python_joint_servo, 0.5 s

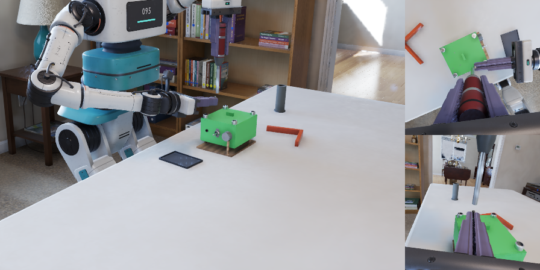R joints 35 56 -65 112 -31 21 -97, 433 -20 151, 29 95 -14, 96 -29 0, 2. L joints 119 9 -97 80 -61 93 -127, 441 -3 313, 0 0 -100, -29 -96 0, 34. Torso joints 336. Camera 1226 -1449 615, -47 81 -34, 86 51 3
right.servo_j([0.615, 0.973, -1.135, 1.950, -0.549, 0.363, -1.688])
right.gripper.move(0.002)
left.servo_j([2.078, 0.159, -1.699, 1.396, -1.071, 1.620, -2.219])
left.gripper.move(0.034)
torso.move(0.336)

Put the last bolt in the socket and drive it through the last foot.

right.gripper.move(0.000)
left.servo_j([2.078, 0.168, -1.699, 1.395, -1.072, 1.626, -2.229])
left.gripper.move(0.000)
